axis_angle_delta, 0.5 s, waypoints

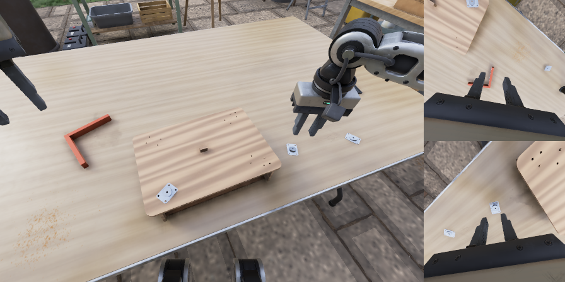R 426 -229 85, 0 0 -100, 10 99 0, 29. L 330 290 243, 0 0 -100, -64 76 0, 39. Base. Head 0 52. Camera 115 0 438, 62 0 -79, 0 -100 0

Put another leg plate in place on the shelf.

right position: 0.0 0.1 -7.3; rotation: 0.00 0.00 -1.00 0.5; gripper: 2.3
left position: 0.0 0.0 0.0
base: 0.0 0.0 0.0
head: -0.1 0.0
